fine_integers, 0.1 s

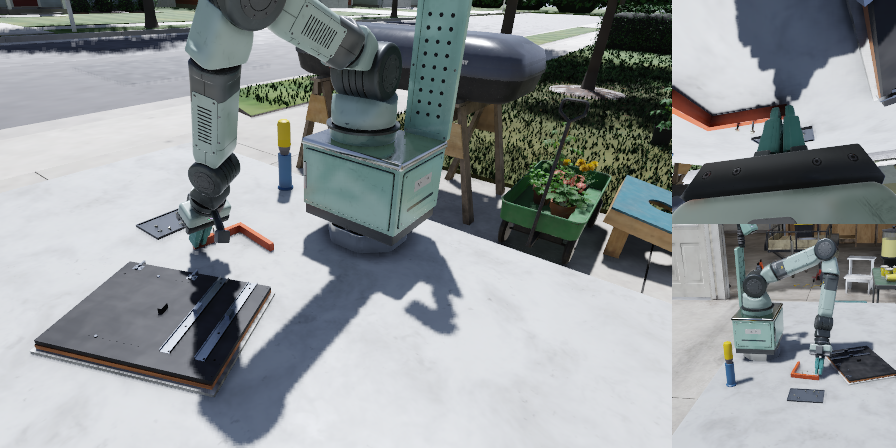R 318 -241 33, -6 -49 -87, 99 -12 0, 7. Camera 778 489 527, -70 -53 -48, -61 79 3
31824,-24111,3262,20586,18219,-5436,716

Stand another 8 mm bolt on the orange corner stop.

31798,-24102,3238,20590,18219,-5433,1340
